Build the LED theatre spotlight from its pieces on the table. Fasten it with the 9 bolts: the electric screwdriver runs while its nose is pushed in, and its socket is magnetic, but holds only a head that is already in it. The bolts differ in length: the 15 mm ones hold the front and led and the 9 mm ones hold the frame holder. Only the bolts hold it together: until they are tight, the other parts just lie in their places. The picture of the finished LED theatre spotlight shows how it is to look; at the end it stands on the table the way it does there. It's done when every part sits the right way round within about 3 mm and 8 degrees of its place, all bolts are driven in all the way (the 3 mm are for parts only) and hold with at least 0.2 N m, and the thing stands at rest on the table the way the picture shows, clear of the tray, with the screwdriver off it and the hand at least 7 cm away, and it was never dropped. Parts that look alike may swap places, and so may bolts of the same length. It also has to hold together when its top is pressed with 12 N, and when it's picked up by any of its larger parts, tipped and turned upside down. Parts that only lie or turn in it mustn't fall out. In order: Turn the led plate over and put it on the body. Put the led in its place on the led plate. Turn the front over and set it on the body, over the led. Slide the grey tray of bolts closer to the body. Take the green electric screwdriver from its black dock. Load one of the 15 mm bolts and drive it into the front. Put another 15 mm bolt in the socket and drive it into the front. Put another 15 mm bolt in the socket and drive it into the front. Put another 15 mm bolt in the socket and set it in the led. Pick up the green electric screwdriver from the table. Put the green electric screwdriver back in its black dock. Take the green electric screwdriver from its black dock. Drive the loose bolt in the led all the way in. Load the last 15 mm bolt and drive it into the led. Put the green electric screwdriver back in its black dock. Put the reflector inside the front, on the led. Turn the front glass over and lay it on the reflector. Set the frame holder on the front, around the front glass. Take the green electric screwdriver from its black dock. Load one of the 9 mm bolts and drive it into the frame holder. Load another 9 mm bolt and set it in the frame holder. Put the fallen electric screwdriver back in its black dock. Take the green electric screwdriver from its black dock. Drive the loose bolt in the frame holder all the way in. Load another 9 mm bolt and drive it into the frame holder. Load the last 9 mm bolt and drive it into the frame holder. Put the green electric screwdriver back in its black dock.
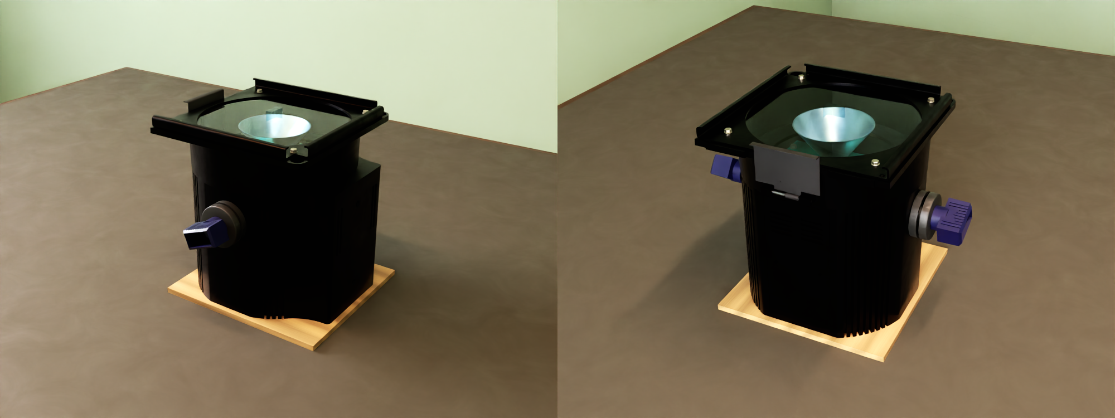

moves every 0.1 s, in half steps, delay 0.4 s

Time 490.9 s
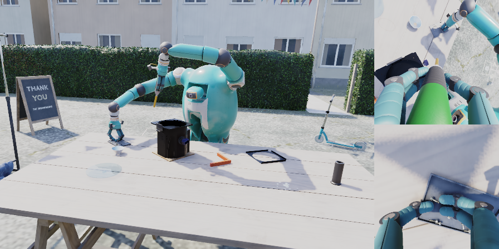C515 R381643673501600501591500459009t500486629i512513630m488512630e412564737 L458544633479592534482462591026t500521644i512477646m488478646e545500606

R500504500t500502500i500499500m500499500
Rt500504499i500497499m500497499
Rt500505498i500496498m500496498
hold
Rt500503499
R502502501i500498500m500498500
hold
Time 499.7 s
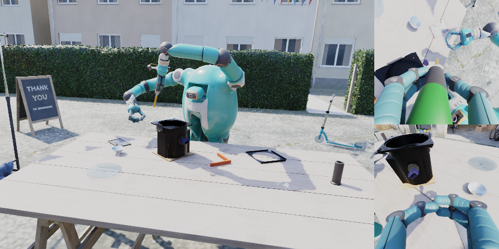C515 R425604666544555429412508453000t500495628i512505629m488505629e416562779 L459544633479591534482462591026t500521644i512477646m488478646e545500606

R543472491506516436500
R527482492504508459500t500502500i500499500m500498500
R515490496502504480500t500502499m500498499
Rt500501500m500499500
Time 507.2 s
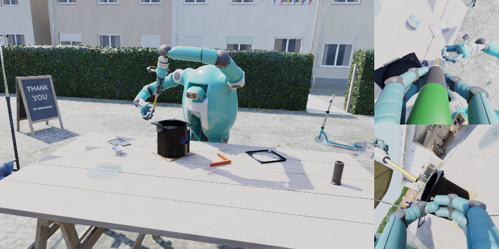C515 R445592658550518415445582485000t500496628i512504630m488504630e421571783 L457549635479592535481462590026t500521644i512477646m488478646e544502606

R506482492
R505482493
R503486495
hold
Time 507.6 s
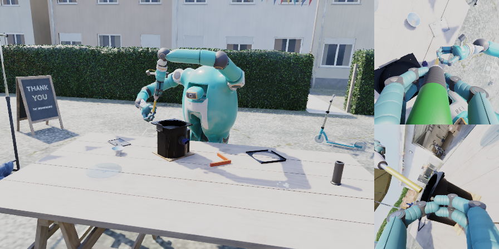C515 R448593652550518415446583486000t500496628i512504630m488504630e419573776 L456552636480592534481462591026t500521644i512477646m488478646e542503606

R500498500501500498500
hold
hold
hold
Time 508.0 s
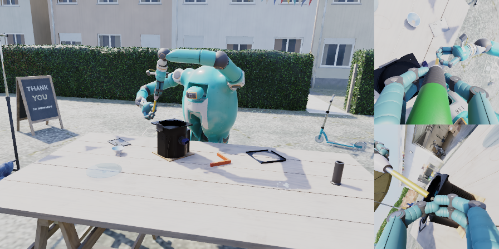C515 R449589651550518415446583486000t500496628i512504630m488504630e418570775 L456552636480592534481462591026t500521644i512477646m488478646e542503606

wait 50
R501496498
R503494495
R503494495
R502494497
R501494498
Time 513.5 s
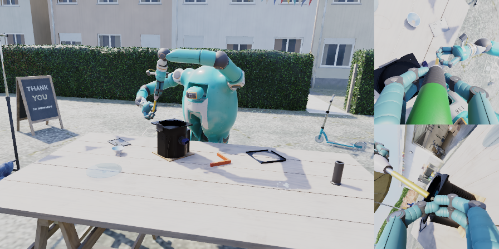C515 R449589651550519415446583487000t500496628i512504630m488504630e417570775 L456552636480592534481462591026t500521644i512477646m488478646e542503606

R501496498
R502498497
R503500495
R505500496
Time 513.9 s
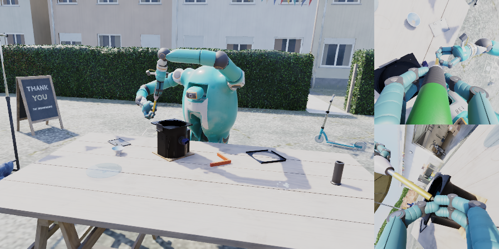C515 R449588650550519415446583487000t500496628i512504630m488504630e417569774 L456552636480592534481462591026t500521644i512477646m488478646e542503606

R505500496500500503500 L500498500501498498500
R503498500507498507500 L500498500502492497500
R499498502512498511500 L500500500505482493500
R496498502512498514500 L499500502506466487500
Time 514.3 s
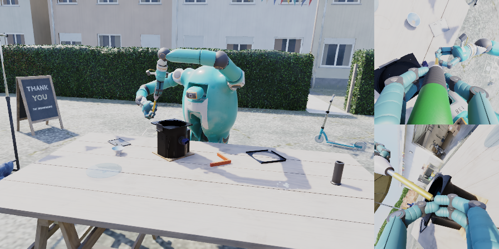C515 R450588649550519415446583487000t500496628i512504630m488504630e416569773 L456552636480592534481462591026t500521644i512477646m488478646e542503606

R496498502512498511500 L499500502510454482500
L499498502511452481500
R500498500503500502500 L500498500512450479500
L500498500512450479500
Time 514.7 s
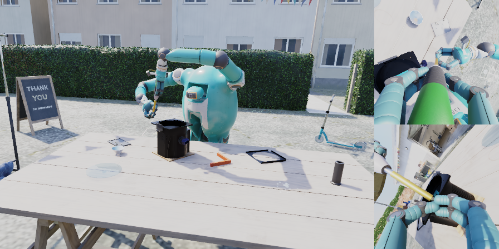C515 R450588649549526417442581491000t500496628i512504629m488504630e414563772 L456552636480592534470461587026t500521644i512477646m488478646e542503606

L500498500511450481500e499482509
L498500499511450481500
L498498499511450481500
L498498499509450480500
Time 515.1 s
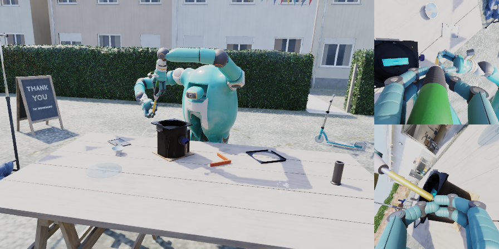C515 R449588649549532419439579494000t500496628i512504629m488504630e411556770 L456552636481592535435462566026t500521644i512477646m488478646e541501608

R500498500 L501498498509450480500
L500498500512450479500
R500498500502498501500 L501498498510460482500
R500498500505498506500 L500498500503488495500
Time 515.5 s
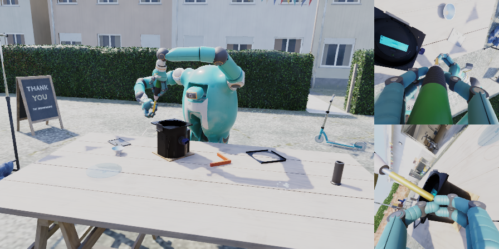C515 R449588649549532419438579494000t500496628i512504630m488504630e411556770 L456552636482592535411469533026t500521644i512477646m488478646e541498609

R497496500509498511500 L500498500495516507500
R499496502511498512500 L502498501492534514500e501502498
R499496502509498508500 L502500501492536514500
R499498502505500503500 L502500501494520508500
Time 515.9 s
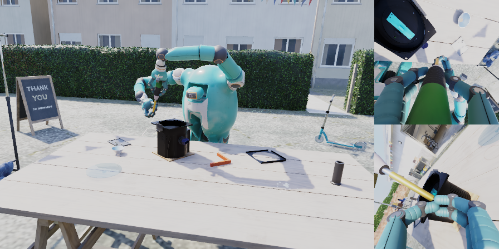C515 R449587649549533420438578494000t500496628i512504630m488504630e411556770 L456552636482592536402481502026t500521644i512477646m488478646e540496611

L502500501499506502500
R500498500 Li500518493
hold
L500500500
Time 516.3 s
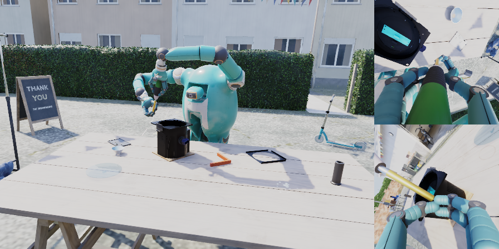C515 R449587650547542423432574499000t500496628i512504630m488504630e409547767 L456552636482592536407472523026t500521644i512477646m488478646e541496610

hold
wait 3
R500500500t500502499i500498499m500498499
R499502502
R499504502i500499499m500499499
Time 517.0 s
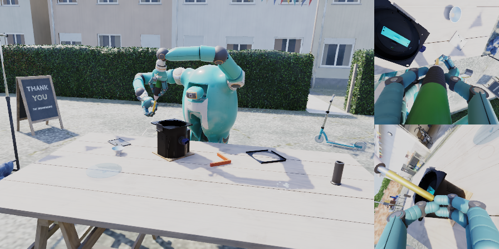C515 R449587650547542423432574499000t500496628i512504630m488504630e409547767 L456552636482592536407472524026t500521644i512477646m488478646e541497610

R499506504
R498512506
R495514507
Rt500502499i500499499
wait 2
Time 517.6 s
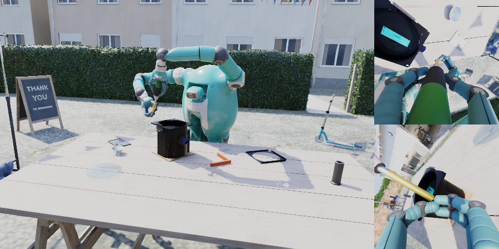C515 R449588650547542423432574499000t500496629i512504630m488504630e409547767 L456552636482592536407472524026t500521644i512477646m488478646e541497610

hold
R502502501t500501500i500499500
hold
hold
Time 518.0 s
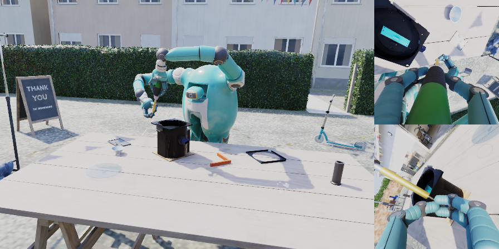C515 R448590651547542423432574499000t500496628i512504630m488504630e409548768 L456552636482592536407472524026t500521644i512477646m488478646e541497610

R500500500
Rm500499500
hold
hold
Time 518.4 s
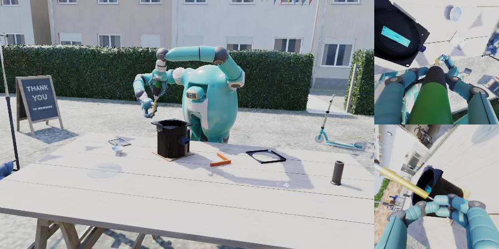C515 R448590651547542423432574499000t500496629i512504630m488505630e409548768 L456552636482592536407472524026t500521644i512477646m488478646e541497610

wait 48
R498500503t500500499
R494498513t500498500i500502500m500501499
R491498520t500494501i500505501m500504500
R488498524t500490501i500509501m500508500
R490498522
R494498513t500495500
hold
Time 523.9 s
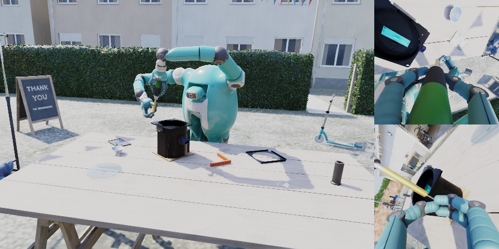C515 R447590653547542423432574499000t500495629i512504630m488505630e410548770 L456552636482592536407472524026t500521644i512477646m488478646e541497610

hold
hold
hold
hold
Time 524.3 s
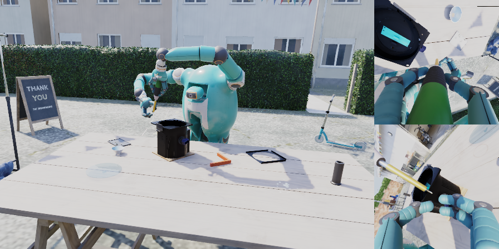C515 R446589656547542423432574499009t500486630i512512631m488512630e411548774 L456552636482592536407472524026t500521644i512477646m488478646e541497610

hold
hold
hold
hold
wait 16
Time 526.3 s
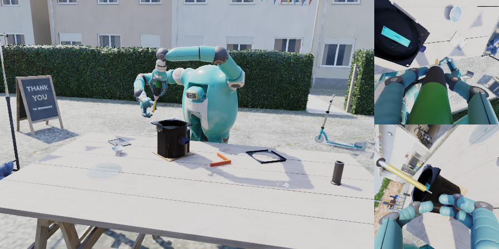C515 R446589656547542423432574499010t500486629i512513631m488513630e411548774 L456552636482592536407472524026t500521644i512477646m488478646e541497610

R497502500502500501500t500499500i500502500m500502500 L501496498
R475510504510502507500 L503488495498500499500
R447522509522502513500t500497500i500503500m500503500 L508478486495500497500
R428536506532504517500i500503500 L518480457481500489500
R421548501537504521500t500497500i500503500m500503500 L531488424466500479500
R417552496540506523500t500497500i500503500m500503500e485474448 L536494413459500474500
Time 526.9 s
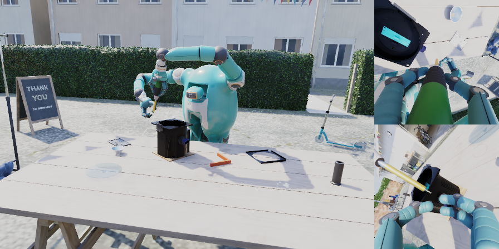C515 R445590656547544423432573500011t500485629i512513631m488514630e411548774 L456552636482592536407472524026t500521644i512477646m488478646e541497610

R417552496543506523500t500497500m500503500 L535500415458500476500
R417552496542506524500t500496500i500504500m500504500 L526516438469500481500
R419554494542506524500i500503500 L513534470484500491500
R421554494542508524500t500496500i500504500m500504500 L506550492e497510498
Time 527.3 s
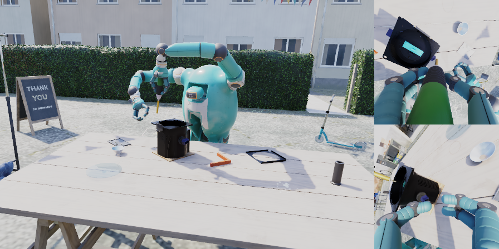C515 R429599658537567435423561518017t500482629i512517631m488517631e409542769 L461549624492598519405487528026t500521644i512477646m488478646e541493612

R422554492539508525500t500498500m500502500 L501554498498500499500
R421556491538506526500t500496500i500504500m500504500 L502546501
R422562492541506526500i500502500m500502500 L503538500
R421562491541506526500t500495501i500504500m500505500 L501518498
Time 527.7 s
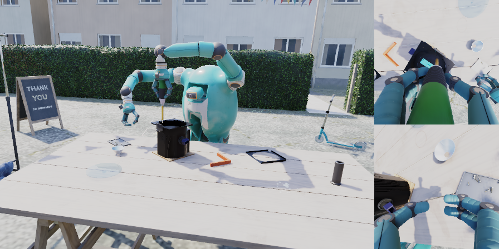C515 R411612657522589459416538538025t500479629i512520631m488520631e406540755 L466555613503600501404502529026t500521644i512477646m488478646e539491614

R421562491539506525500t500498501i500502500m500502500
R435558491531506522500t500497500i500504500m500504500 Lm500515495
R454554492522504518500m500502500
R478548497512502511500
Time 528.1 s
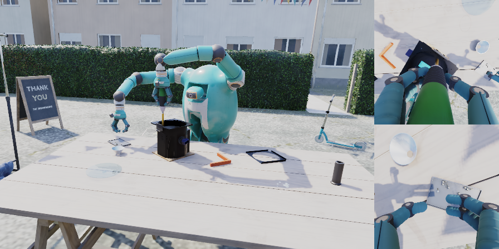C515 R393624656503599486413509549032t500475629i512524631m488524631e407543736 L466564613503600501404503529026t500521644i512477646m488478646e538495613

R496540499
R500522500
R500508500
hold
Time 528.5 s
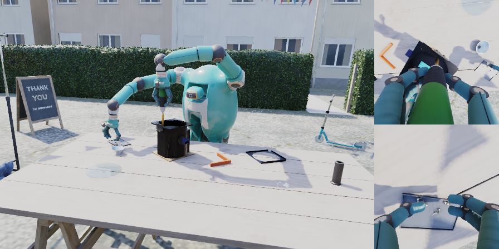C515 R379636655489599508416487552039t500472629i512528631m488527631e414551716 L466564613503600501404503529026t500521644i512477646m488478646e538495613

hold
hold
hold
hold
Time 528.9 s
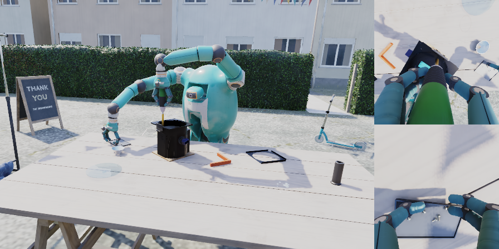C515 R379640655488599508416486552039t500471629i512528631m488528631e417554713 L466564613503600501404503529026t500521644i512477646m488478646e538495613

hold
hold
hold
hold
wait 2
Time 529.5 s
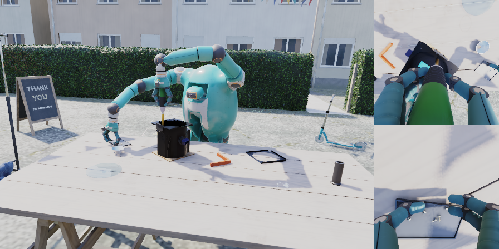C515 R379640655488599508416486552039t500471629i512528631m488528631e417554713 L466564613503600501404503529026t500521644i512477646m488478646e538495613

hold
hold
hold
hold
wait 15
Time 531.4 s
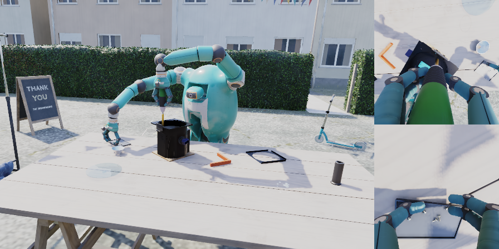C515 R379640655488599508416486552039t500471629i512528631m488528631e417554713 L466564613503600501404503529026t500521644i512477646m488478646e538495613

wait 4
L502498501
R502506501 L502500501496500502500
R503510502 L502502501
R504506505 L502502501497500500500
R504502508 L500502500
R505502511 L499502502
R506504509e492492509 L500504500
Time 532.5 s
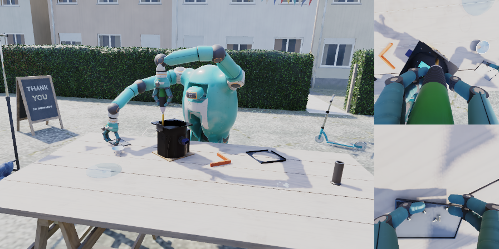C515 R379641655488599508416486552039t500471629i512528631m488528631e417555713 L466565613503600500404503529026t500521644i512477646m488478646e539495613

R506504509 L502506501
R506502509t500499501 L502506501
R505502513
R507502515
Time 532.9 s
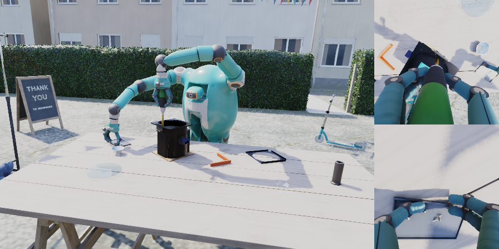C515 R380642656488599508416486552039t500471629i512528631m488528631e416555715 L466566613502600499404503529026t500521644i512477646m488478646e538495613

R507502515
R509502516
R510502514t500498502
R507500515
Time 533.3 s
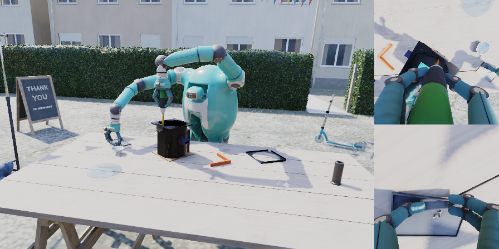C515 R382642659488599508416486552039t500472629i512528631m488528631e414553717 L466566613502600498404503529026t500521644i512477646m488478646e539495612

R508500513
R505496511
R502484504 Li500518494
R498474496
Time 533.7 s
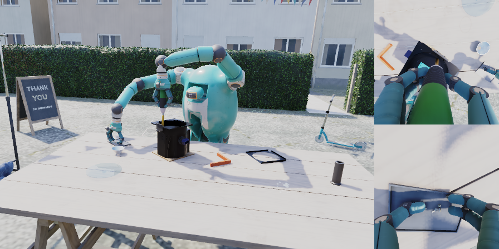C515 R384642662488599508416486552039t500472629i512528631m488528631e412552721 L466566613502600499404503529026t500521644i512477646m488478646e539495612

R497470493
R499476494t500501499
L500504500
hold
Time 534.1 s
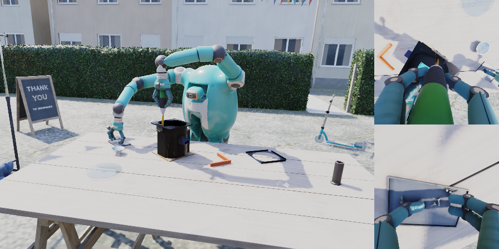C515 R385641664488599508416486552041t500470630i512528631m488528631e411551724 L466566613502600498404503529026t500521644i512477646m488478646e539495612

R500500500
hold
hold
hold
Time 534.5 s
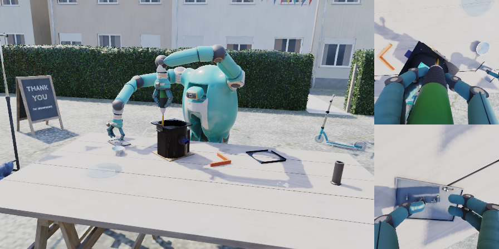C515 R384636663488599508416486552040t500471630i512528631m488528631e410548724 L466566613502600498404503529026t500521644i512477646m488478646e539495612

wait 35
R500500500501496498500t500501500i500499500m500499500
R500496497502482497500 L500498500
R498492496503464495500 L500494497
R496486495505438493500t500503499i500498499m500498499e498488499 L500494497
R495480497506416492500t500506498i500495498m500495498 L500494497
R498476496507404490500t500510496i500492497m500492497
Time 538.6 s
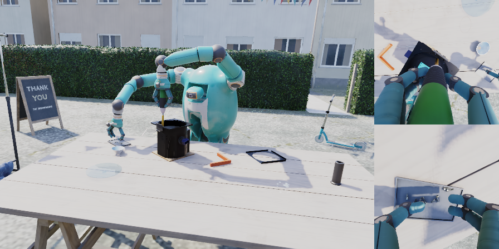C515 R384636663488599508415486551040t500471630i512528631m488528631e410548724 L466566613502600498404503529026t500521644i512477646m488478646e539495612

R498478496508402489500t500509496i500492497m500492497 L501500498
R496478495507404490500t500509496i500491497m500492497 L500502500
R498480496506404492500t500506499i500494499m500494499e500486500 L500504500
R498480496504402491500t500505499i500494499m500494499 L502504501
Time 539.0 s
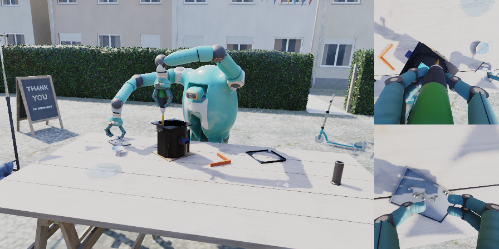C515 R384633662490599507401489510034t500474629i512526630m488525630e410546724 L466566612502600498404503529026t500521644i512477646m488478646e539495612

R499480494504402491500t500503500i500496500m500496500 L503506500
R501482496503402492500t500502501i500497501m500497501
R497482493503402492500t500495505i500504504m500504504 L500506500500500500500
R495480494502402494500t500496505i500503504m500503504e498488499 L500504500
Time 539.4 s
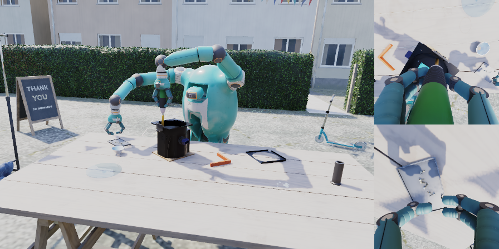C515 R384628661493600505419497441014t500485625i512516627m488516627e410544725 L466566612502600499404503529026t500521644i512477646m488478646e539495612

R496480495502402494500t500497503i500503502
R496478495499402494500t500502500i500499500m500499500
R497482493499408494500t500505498i500496499m500497499
R498498496500428497500t500507497i500495498m500495498
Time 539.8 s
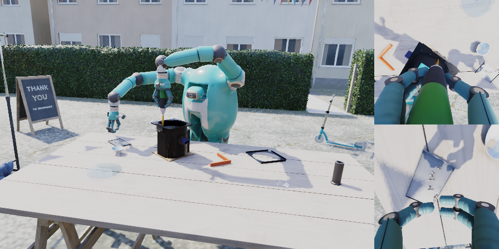C515 R383624660495600503472502404008t500487625i512513628m488512627e410543725 L467566612502600498404503529026t500521644i512477646m488478646e539495612

R500516497500450497500t500506497i500495498m500495498
R500528500500474497500
R500530500t500496503i500502502m500502502
R500520500
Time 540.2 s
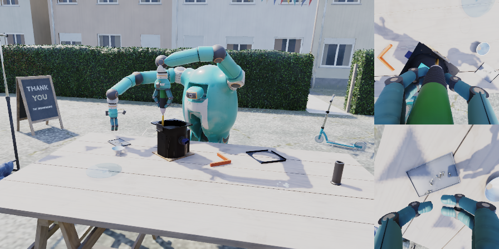C515 R382620659498600501543502410013t500485629i512515630m488515630e410542725 L467566612502600498404502529026t500521644i512477646m488478646e539495612

hold
hold
hold
hold
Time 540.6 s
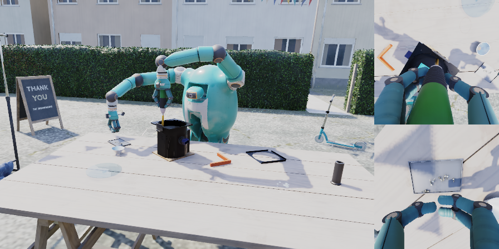C515 R383624659500600501569500427003t500491627i512510629m488510629e410545724 L466566612502600498404502529026t500521644i512477646m488478646e539495612

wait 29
L500502500
L500496500
L499494502
L499494502
hold
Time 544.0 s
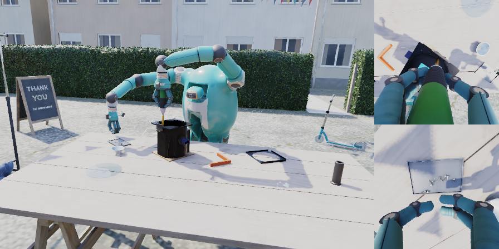C515 R382625659500600501568500427010t500486630i512513631m488513631e410545724 L467566612502600498404502529026t500521644i512477646m488478646e539495612

hold
L500500500
L500502500
L500504500
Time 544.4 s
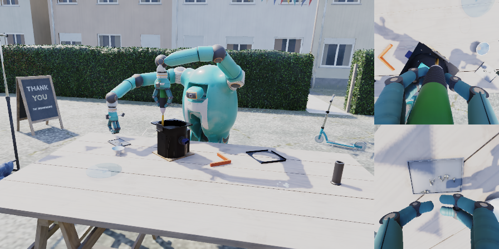C515 R382625658500600501568500427010t500486630i512513631m488513631e410545724 L466566612502600498404503529026t500521644i512477646m488478646e539495612

L500506500
L502506501
hold
hold
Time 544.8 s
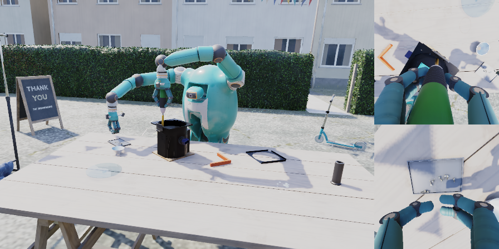C515 R382625658500600500568500427010t500486630i512513631m488513631e410545724 L466566612502600498404502529026t500521644i512477646m488478646e539495612

hold
hold
L500504500
hold
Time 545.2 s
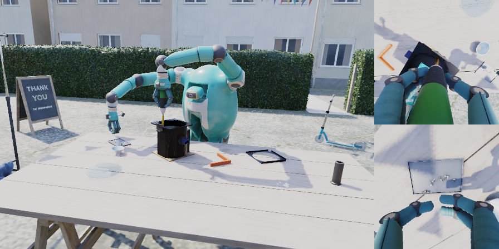C515 R382625659500600501568500427010t500486630i512513631m488513631e410545724 L467566613502600498404502529026t500521644i512477646m488478646e539495612

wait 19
L500502500
L500496500
L500494500
L500494500
hold
hold
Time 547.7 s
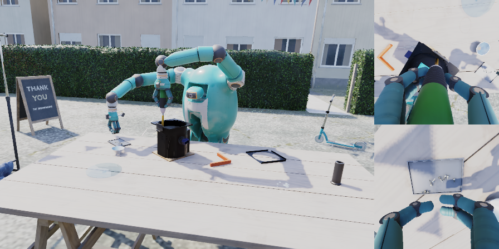C515 R382625659500600501568500427010t500486630i512513631m488513631e410545724 L466566613502600498404502529026t500521644i512477646m488478646e539495612

L499500502
L500502500
L500504500
L501506498
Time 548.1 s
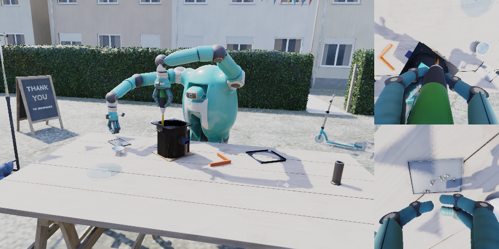C515 R382625658500600500568500427010t500486630i512513631m488513631e410545724 L466566613502600498404503529026t500521644i512477646m488478646e539495612

hold
L500502500
hold
hold
